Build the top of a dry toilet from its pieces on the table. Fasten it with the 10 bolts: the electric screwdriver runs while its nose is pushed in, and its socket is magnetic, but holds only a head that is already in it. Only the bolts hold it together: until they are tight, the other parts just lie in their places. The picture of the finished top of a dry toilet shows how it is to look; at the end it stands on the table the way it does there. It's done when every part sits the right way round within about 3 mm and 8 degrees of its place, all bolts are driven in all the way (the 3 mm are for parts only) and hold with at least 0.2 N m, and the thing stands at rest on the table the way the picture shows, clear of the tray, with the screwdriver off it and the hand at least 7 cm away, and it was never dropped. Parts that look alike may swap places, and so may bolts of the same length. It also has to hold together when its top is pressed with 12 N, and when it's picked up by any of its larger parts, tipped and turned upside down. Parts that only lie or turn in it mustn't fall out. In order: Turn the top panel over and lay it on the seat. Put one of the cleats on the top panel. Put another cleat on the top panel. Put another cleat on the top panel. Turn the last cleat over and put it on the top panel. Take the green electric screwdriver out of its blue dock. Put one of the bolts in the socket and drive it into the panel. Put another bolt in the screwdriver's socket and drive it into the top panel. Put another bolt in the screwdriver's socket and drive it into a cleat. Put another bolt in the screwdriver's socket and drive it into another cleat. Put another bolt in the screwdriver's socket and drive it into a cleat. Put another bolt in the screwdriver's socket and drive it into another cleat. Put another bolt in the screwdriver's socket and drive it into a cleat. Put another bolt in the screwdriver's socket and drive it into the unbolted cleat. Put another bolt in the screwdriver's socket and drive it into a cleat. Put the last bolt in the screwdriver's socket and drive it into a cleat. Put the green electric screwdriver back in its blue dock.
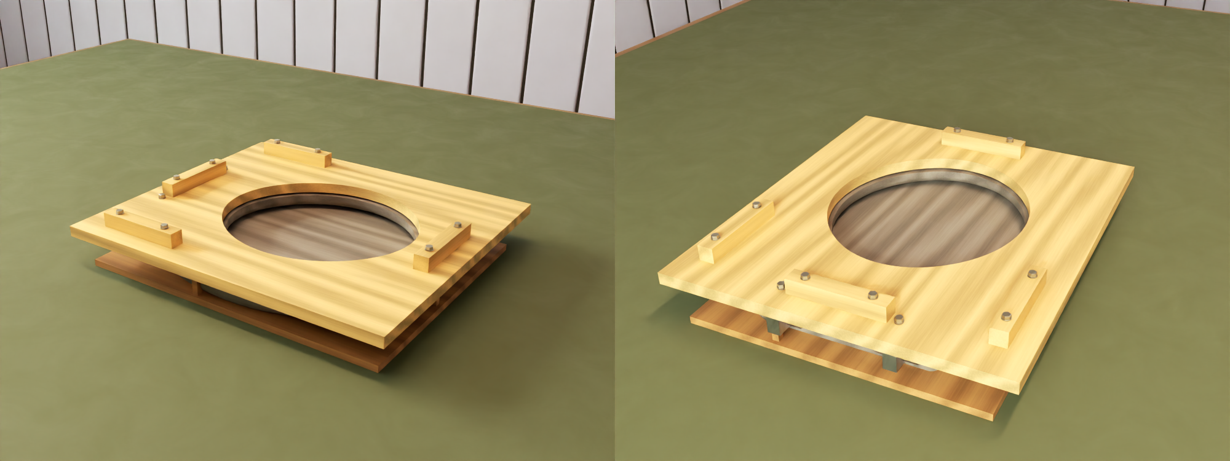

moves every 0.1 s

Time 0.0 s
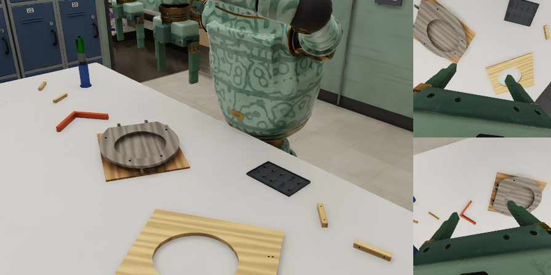C527 R439592587500600500566500425110e425563654 L482584488500600500566500425110e551543468

hold
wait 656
L500501499500501500500
L499504495501506501500
L498510488501512502500
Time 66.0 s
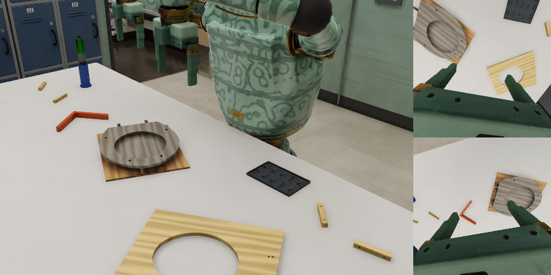C527 R439592587500600500566500425110e425563654 L482586487499600501562502421110e551544467

R501499500 L498517480502518503500
L499524472502523504500e506537485
L502531464501527504500
L507538457500529504500e513549486
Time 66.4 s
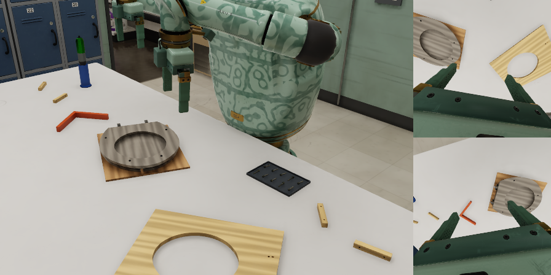C527 R439592587500600500566500425110e424564653 L482595476495600504536506407110e553558461

L513541453499529503500
L521544452497527502500e520549492
L526547452496525500500
L529544455496522498500e523541497
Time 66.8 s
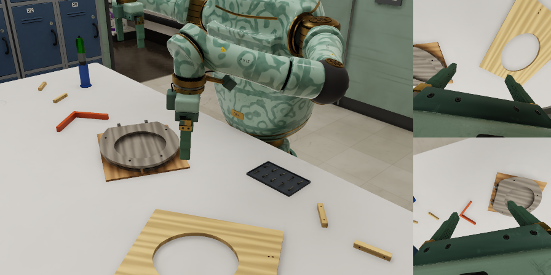C527 R439592587500600500566500425110e425563654 L489613456494600504497504400110e561577458

L531537462496519497500
L529529472497515497500
L522519481498510497500e513516502
L512511490498505498500
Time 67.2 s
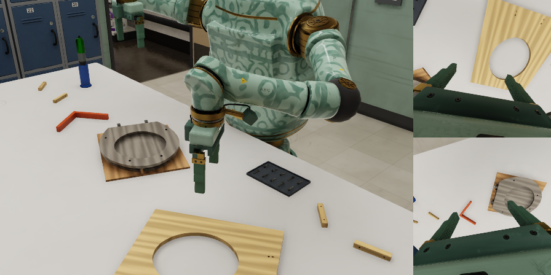C527 R439592587500600500566500425110e425563654 L501626443499600501474501403110e569588458

L504504496499502499500
L501500500
hold
hold
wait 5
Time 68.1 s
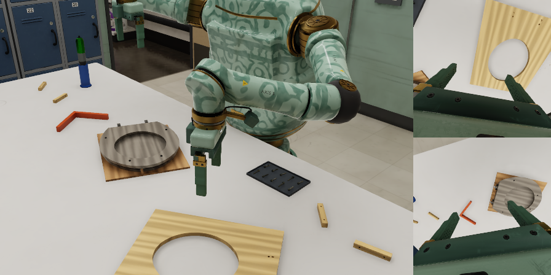C527 R439592587500600500566500425110e425563654 L501627442500600501473501404110e569589458

R500500501499499500500
R500501501498499499500
R501502500496498499500
R501503500495498499500
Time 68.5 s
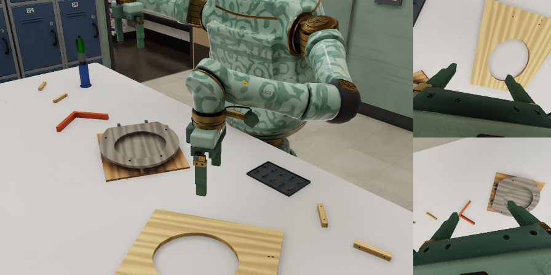C527 R439593587501600498567498426110e425564655 L501627442500600501473501404110e569589458

R501503500494497499500
R501503499493497498500e506504515
R502503498491497497500 Le500500500
R503503498489497497500e509505520
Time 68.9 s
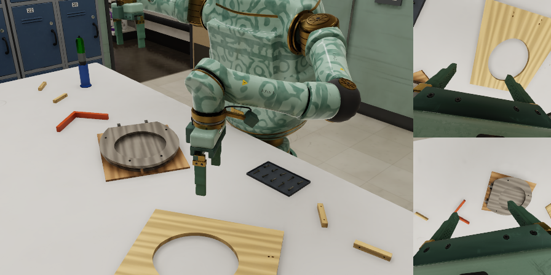C527 R440594587504599487570488429110e427566661 L501626442500600501473500404110e569588458

R504503498488497497500
R505499496486497497500
R507499497485497496500
R507497495484498496500
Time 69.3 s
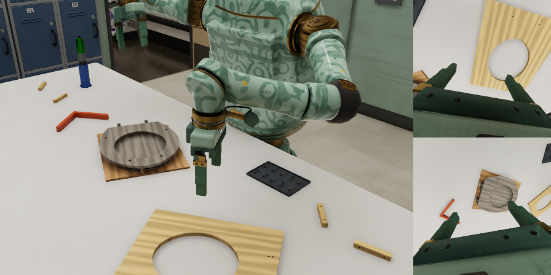C527 R442595585509595469572472436110e432569670 L501627442500600501473501404110e569589458

R509495494482500496500
R511492493481501495500
R514487492480503492500
R519482489480506485500
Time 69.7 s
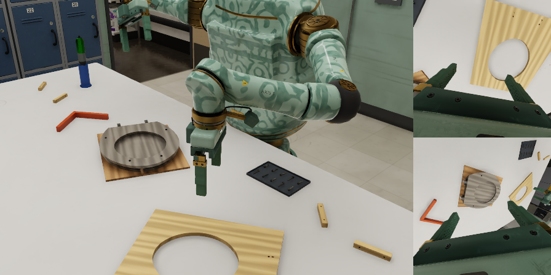C527 R446591582515582445568451445110e441571680 L501627442500600501473501404110e569589458

R527478486482510474500
R534475484488513462500
R537471484496513452500
R537467485503512444500
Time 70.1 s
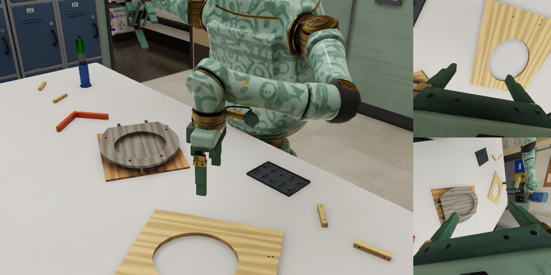C527 R457583577534561429534421449110e445571684 L501627442500600501473501404110e569589458

R533463486508511439500
R527459486512510437500
R519456486516508435500
R510455486519506433500
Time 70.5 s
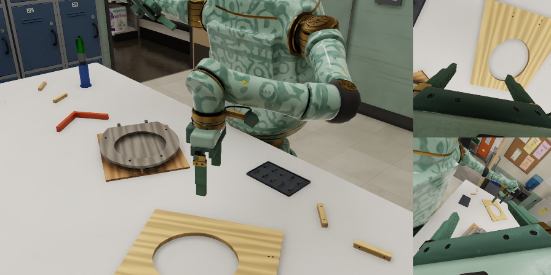C527 R469565570563523426449440438110e441572680 L501627442500600501473501404110e569589458

R500455485522504431500
R491457484524501431500
R483461482526498430500
R476468480528496429500
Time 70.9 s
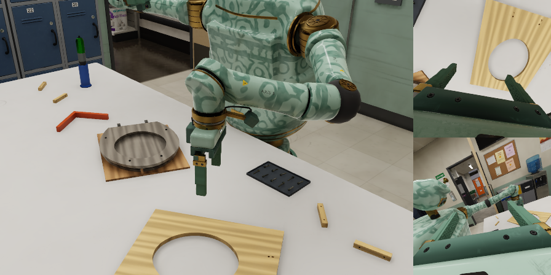C527 R466548563563483425430529435110e436574675 L501627442500600501473501404110e569589458

R470476479529493428500
R465484477529491428500
R462493475529490428500
R461504473528490430500
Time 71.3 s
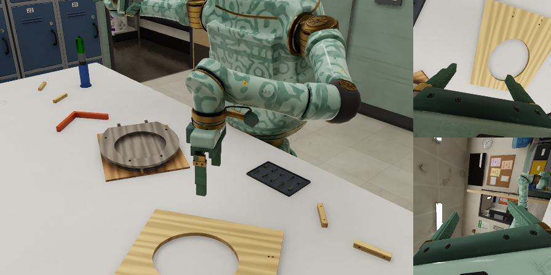C527 R452542554541460418506591458110e432576670 L501627442500600501473501404110e569589458

R460516471528494435500
R461526472529500445500e494509491
R467533477529505459500
R473536484528508472500
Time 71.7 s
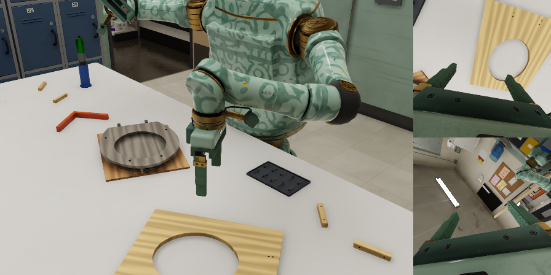C527 R438550544516470406570571489110e430579666 L501627442500600501473501404110e569589458

R479536491527509479500e499505497
R483537498526509482500e500507497
R487538503525507483500e500507497
R491538507525506484500
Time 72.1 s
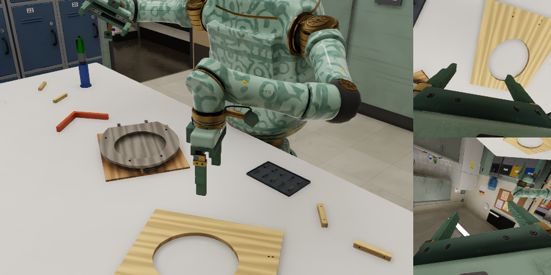C527 R429567541500508400589545503110e430581666 L501627443500600501473501404110e569589458

R495536510524506486500e498504497
R498533514523505488500e499506497
R501532517522504488500e499507497
R503528519521503490500e499504497
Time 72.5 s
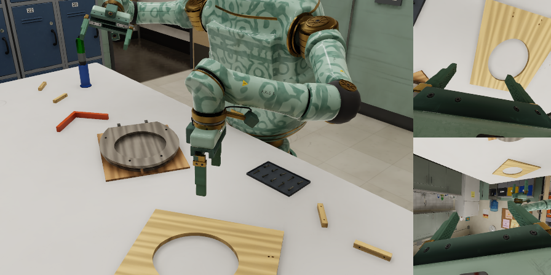C527 R428581546498540408597524508110e429583665 L501627442500600501473501404110e569589458

R504526519519502491500e499504497
R504522520518502493500e499504497
R504520521517502494500e499504497
R504517521515501495500e499504498
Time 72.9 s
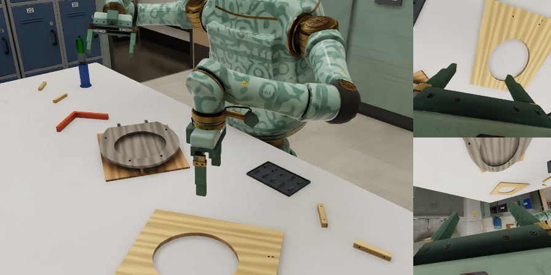C527 R430591555501562422599510509110e429585664 L501627442500600501473501404110e569589458

R504514519514500496500
R503512518513500497500e499503497
R503509517511500498500e500504497
R503508515509500498500
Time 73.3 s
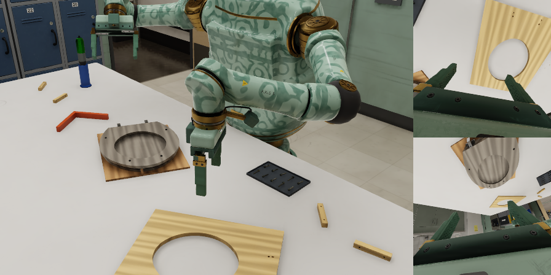C527 R431596561504574433599504510110e429586664 L501627442500600501473501404110e569589458

R502507513508500498500e500503499
R501505510506500499500
R501504508505500500500e499503498
R501502507504500500500
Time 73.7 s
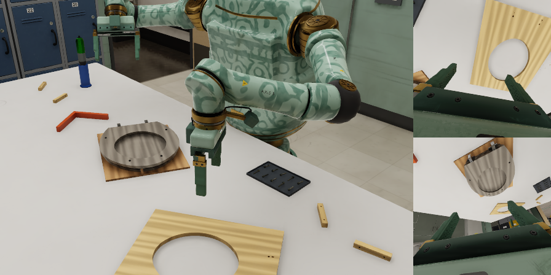C527 R432599566506580440599501510110e429586664 L501627442500600501473501404110e569589458

R501501504
hold
R501500501
hold
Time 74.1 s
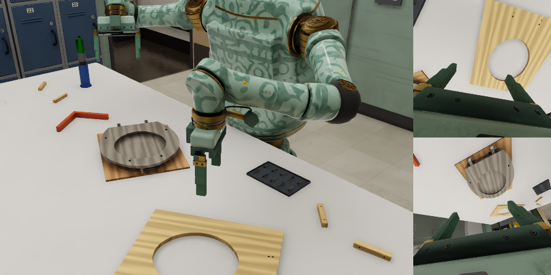C527 R432599568506582443599500510110e429586664 L501627442500600501473501404110e569589458

hold
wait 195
L501501500500500500492
L501506500
L501514500500500500485
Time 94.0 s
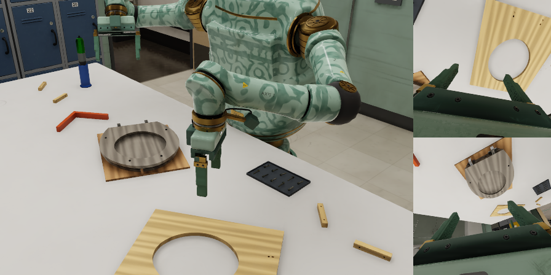C527 R432599568506582443599500510110e429586664 L501629442500600501473501404088e570590458

L500524501
L500533501499500500493
L500539501
L501539500
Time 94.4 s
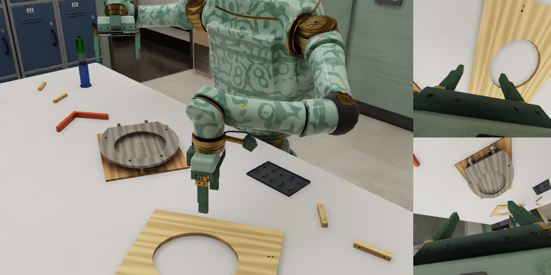C527 R432599568506582443599500510110e429586664 L501643443500600500473500404080e570597460

L501535500
L501527500
L500517500
L500509500
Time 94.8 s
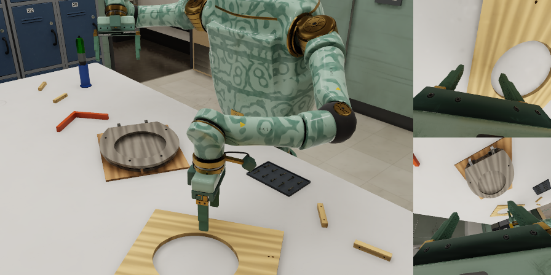C527 R432599568506582443599500510110e429586664 L501653442500600500473500404080e570603462

hold
L501501500
hold
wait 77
R501499500500500499500 L500500500
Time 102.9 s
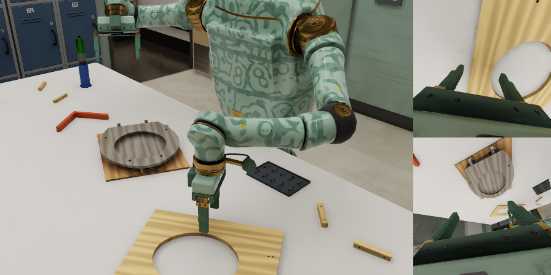C527 R432599568506582443599500510110e429586664 L502654442500600500473500404080e571603462

R502500499500501498500 L500503501
R503501498499503495500 L500506501
R505501497497505492500 L501510500
R507501495496507488500 L501512500
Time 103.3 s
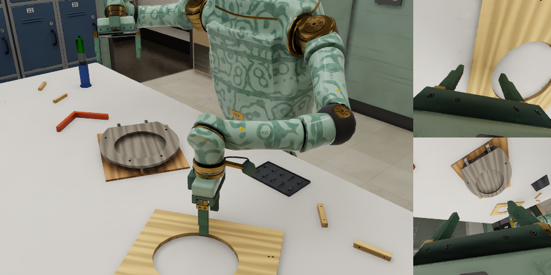C527 R433600567509580441600493506110e430587665 L502656442500600500473500404080e571604462

R508502494496508486500 L500513501
R508502493496508484500 L500511501
R508502494496508484500 L500506500
R509501494496508484495 L501503500
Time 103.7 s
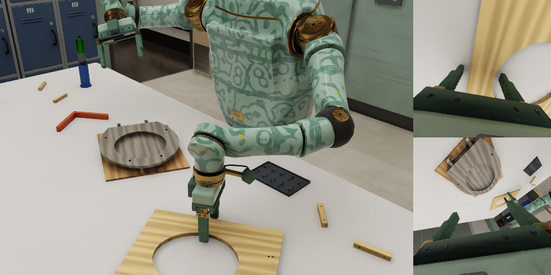C527 R436600564518574436597475497110e431588666 L501661442500600500473500404080e570607463

R509501494496508484500
R509501494497507483500 L500500500500500500464
R508501494497507483500e503507502
R508501495498507482500
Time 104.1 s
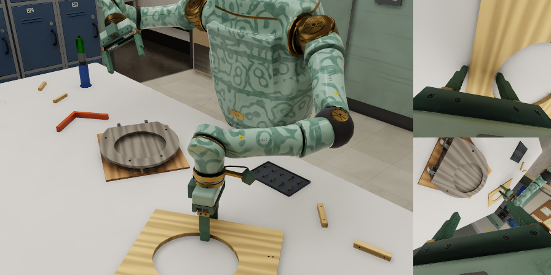C527 R440601561528565429586450488105e432589668 L501661442500600500473500404055e570607463

R508501495498506482500
R508500495498505483503
R508500495499505483500
R508500495500505482495 L501498500
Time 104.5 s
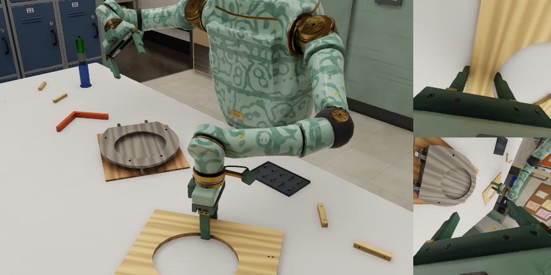C527 R443601559537555425569430483108e434592669 L501661442500600500473500404055e570607463

R508501495500504482500 L500494500
R508501496500504482500 L500487500
R508500496500504482500 L500478500
R508499497500503482500 L500469501499500501500
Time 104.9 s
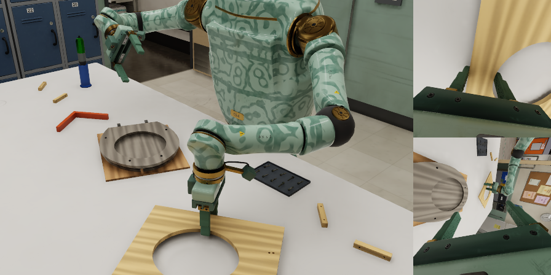C527 R446602557545544422547414479103e434594669 L501657442500600501473501404055e570605462

R508499497500503482500 L499464504
R508500497501502482500 L497463509501501503500
R507500496502502481500 L494463517504501505500
R507500497502501481500 L491464526507501507500
